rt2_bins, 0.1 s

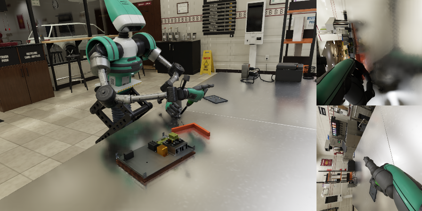R 596 -47 181, -17 96 20, 81 26 -52, 0, tips 66 95 80, 22 46 77, 5 44 77, -11 42 75, -29 45 75. L 495 -105 3, 76 0 -65, 0 100 0, 0, tips 18 -39 106, 20 -52 107, 7 -44 65, -10 -42 59, -22 -41 53. Base. Camera 1034 -1159 484, -51 80 -32, 85 52 -6

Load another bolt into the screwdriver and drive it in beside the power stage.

0 128 128 126 128 128 128 255 128 128 128 128 128 128 128 128 128 128 128 128 128 128 128 128 128 128 128 128 128 255 128 128 128 128 128 128 128 128 128 128 128 128 128 128 128 128 128 128
